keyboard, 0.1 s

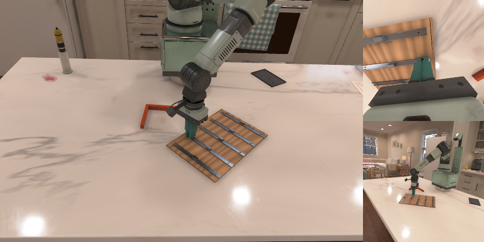R 58 621 707, 0 100 0, -74 0 67, 4. Camera 649, 3 62 78, 100 -4 0

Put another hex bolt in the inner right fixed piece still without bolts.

> x4
